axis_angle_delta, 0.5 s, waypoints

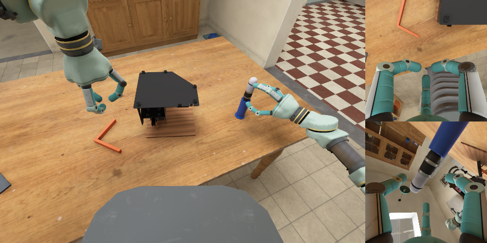R 610 -296 178, 73 68 0, -68 73 -1, 90, tips 0 -53 147, 46 26 147, -46 27 147. L 429 199 303, -1 0 -100, 53 -85 0, 23, tips 0 20 132, 17 -10 132, -17 -10 133. Base. Camera 102 -2 624, 63 -1 -77, -1 -100 0

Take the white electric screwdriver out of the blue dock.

right position: 8.2 7.0 0.1; gripper: 9.0; thumb: 0.0 0.0 0.0; index: 0.0 0.1 0.0; middle: 0.0 0.0 0.0
left position: 0.0 0.1 0.0; gripper: 2.3; index: 0.0 0.0 0.0; middle: 0.0 0.0 0.0
base: 0.0 0.0 0.0
